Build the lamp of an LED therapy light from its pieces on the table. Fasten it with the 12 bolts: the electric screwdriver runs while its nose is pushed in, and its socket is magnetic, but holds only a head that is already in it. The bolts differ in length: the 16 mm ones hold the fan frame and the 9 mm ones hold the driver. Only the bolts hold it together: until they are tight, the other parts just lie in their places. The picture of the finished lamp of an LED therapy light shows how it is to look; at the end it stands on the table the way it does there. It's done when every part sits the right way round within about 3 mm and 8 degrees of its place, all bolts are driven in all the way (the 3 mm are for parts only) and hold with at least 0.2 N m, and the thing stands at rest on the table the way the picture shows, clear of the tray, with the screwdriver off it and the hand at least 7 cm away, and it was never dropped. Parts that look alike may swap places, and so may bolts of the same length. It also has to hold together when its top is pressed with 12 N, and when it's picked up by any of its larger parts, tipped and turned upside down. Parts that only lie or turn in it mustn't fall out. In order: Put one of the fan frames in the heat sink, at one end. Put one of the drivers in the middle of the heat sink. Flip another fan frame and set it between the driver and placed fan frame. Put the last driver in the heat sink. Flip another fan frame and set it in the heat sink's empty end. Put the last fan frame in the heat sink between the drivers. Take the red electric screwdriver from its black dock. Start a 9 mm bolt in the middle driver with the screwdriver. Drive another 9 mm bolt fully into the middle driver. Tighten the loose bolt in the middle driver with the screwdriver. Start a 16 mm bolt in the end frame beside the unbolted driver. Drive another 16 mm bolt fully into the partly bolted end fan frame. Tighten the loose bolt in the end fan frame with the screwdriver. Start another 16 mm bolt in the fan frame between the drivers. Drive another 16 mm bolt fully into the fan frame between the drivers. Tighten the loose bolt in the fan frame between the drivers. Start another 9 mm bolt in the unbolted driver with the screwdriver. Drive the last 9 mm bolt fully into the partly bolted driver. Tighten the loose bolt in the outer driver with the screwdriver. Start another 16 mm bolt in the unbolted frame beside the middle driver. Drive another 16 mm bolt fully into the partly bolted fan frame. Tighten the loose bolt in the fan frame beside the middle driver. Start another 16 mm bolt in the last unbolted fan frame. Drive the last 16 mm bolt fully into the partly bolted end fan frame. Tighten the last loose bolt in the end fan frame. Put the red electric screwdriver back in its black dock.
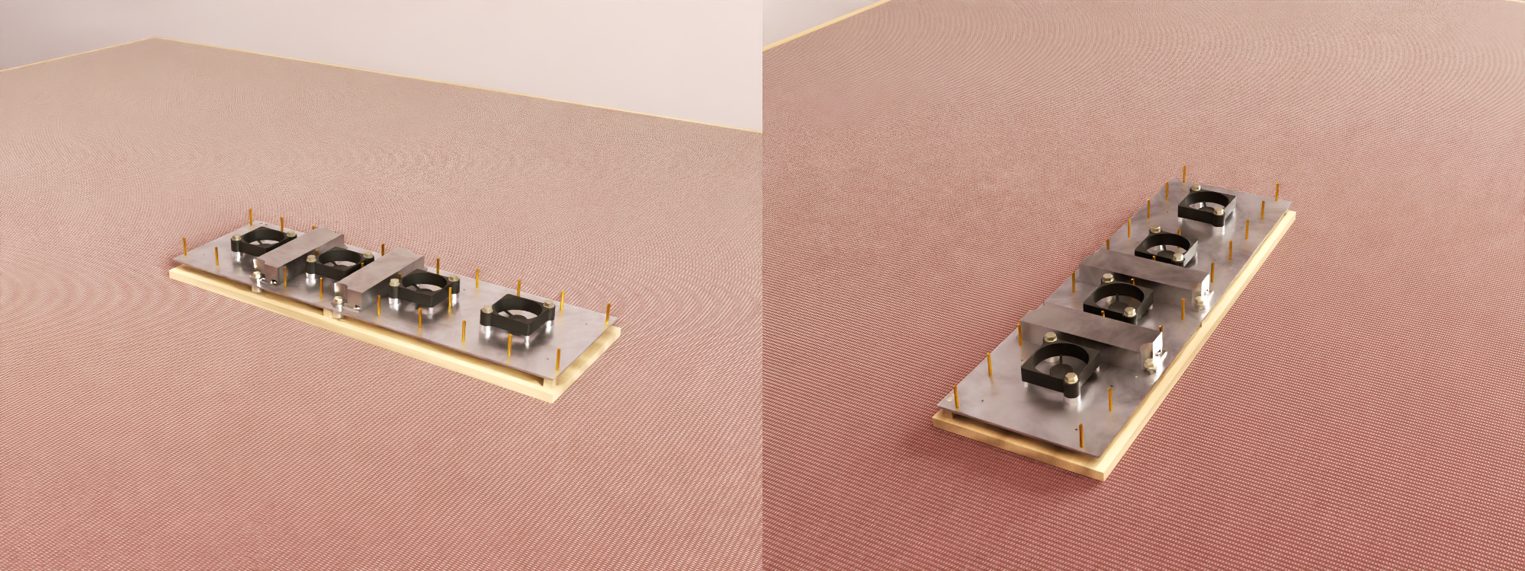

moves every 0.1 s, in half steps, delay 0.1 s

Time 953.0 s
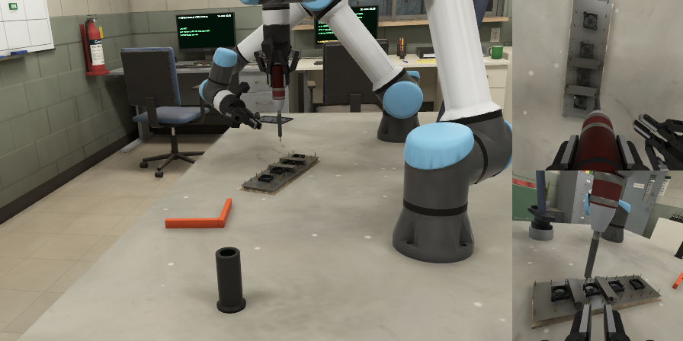C518 R495587642553531421426472439008 L516556620500600500407500536037

R517498602505484548500 L547526529
R519500603507482548500 L527520517
R517504604507480546500 L512516510
R517504602507476546500 L504516504
R517506600509474544500 L500514500
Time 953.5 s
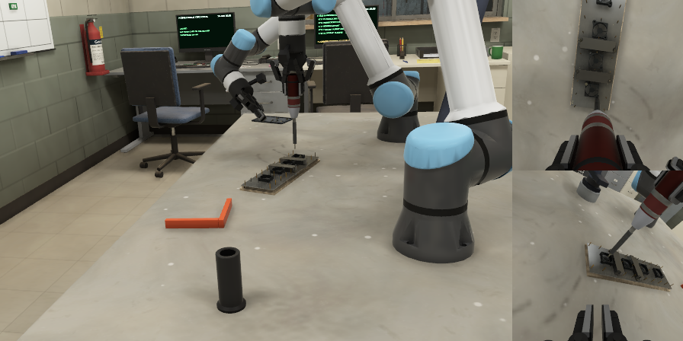C518 R500588669546556431455448428008 L523563625500600500407500536037

R515504606511474544500 L498510498
R513506608511472544500 L498506498
R513508606511470542500 L500502500
R513510606511470538500
R515514608513468538500
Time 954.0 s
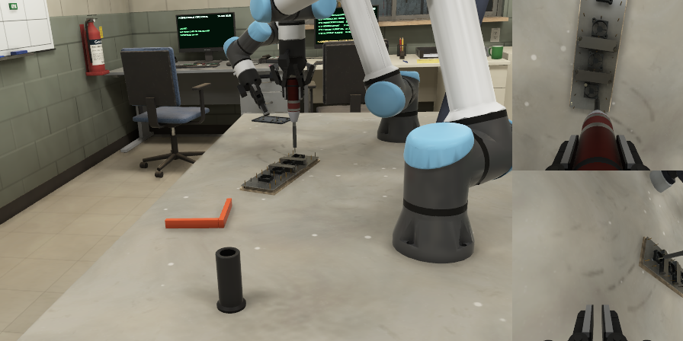C518 R504590698535577447497444417008 L523565625500600500407500536037

R515518608515466538500
R515518606517464536500
R515520608517464534500
R513522610517464532500
R513524612519462529500
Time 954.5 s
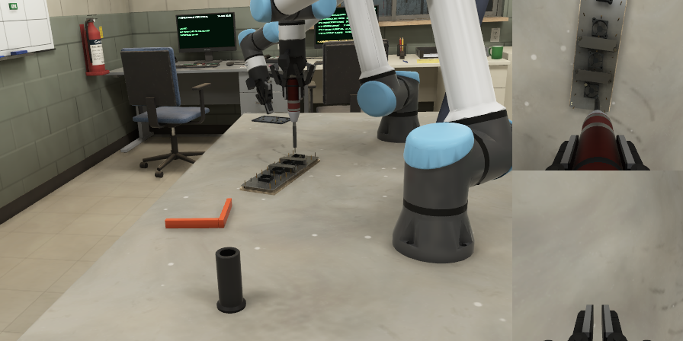C518 R508595728521592466540460417008 L523565625500600501407500536037

R513522608521462527500
R513522606523462527500
R517524602523462525500
R515524594521464521500
R510524582521468517500
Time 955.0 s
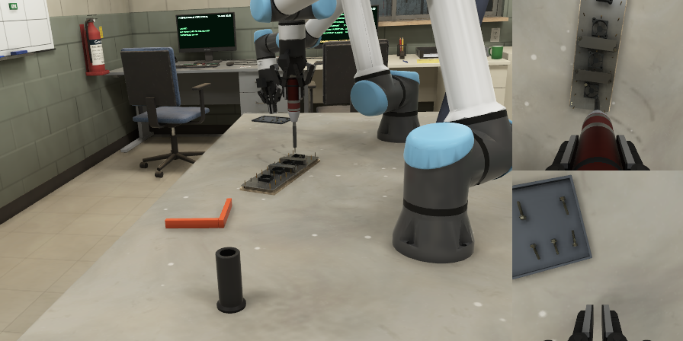C518 R511601756506599488573487433008 L523565625500600501407500536037

R508522564518476513500
R507516546514482510500 L500498500
R507510530508488506500
R502504514504494502500
R500502506
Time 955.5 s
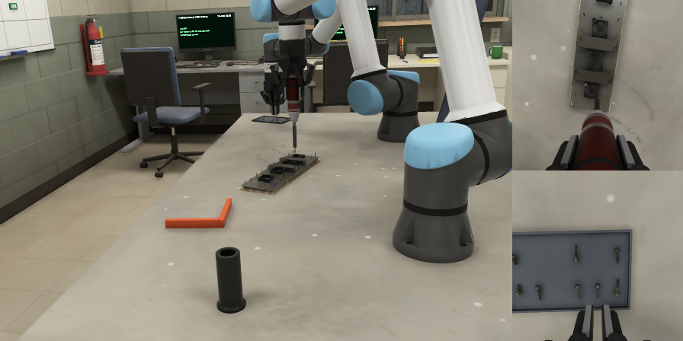C518 R513605767500600498583499444008 L523565625500600500407500536037

hold
hold
hold
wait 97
R502504498 L502500500
R504510498 L504502502
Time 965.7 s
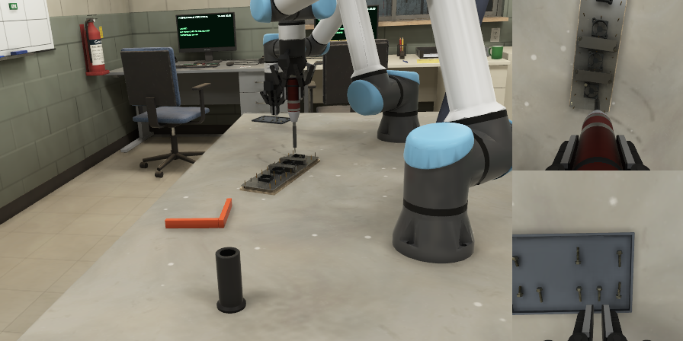C518 R513605767500600498583499444008 L523565625500600500407500536037

R502520500 L502504502
R500524500 L500504500
R500524500
R500518500502502502500 L500500500
R500514500 L500500500
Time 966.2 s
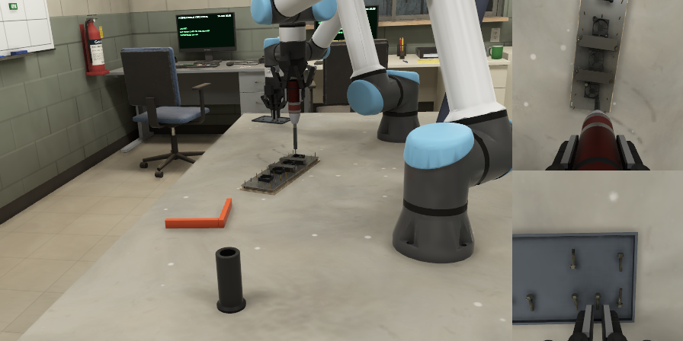C518 R514610767500600498583499444008 L524566625500600500407500536037

R500508500500500500500 L500502500
R500504500
R500502500
R500502500
R500502500
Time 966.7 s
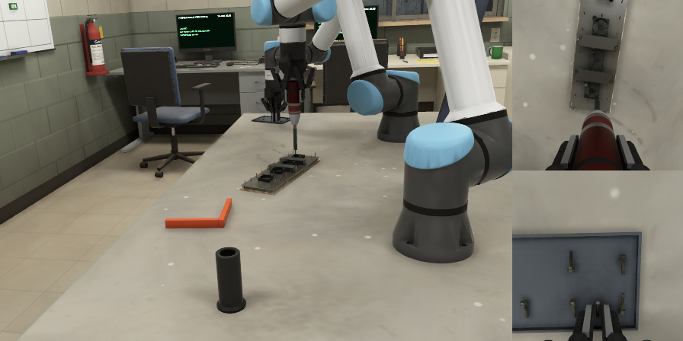C518 R514612767500600498582499443008 L524567625500600500407500536037

hold
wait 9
R500502500500500500497 L500500500
L500502500
L500504500
L500504500
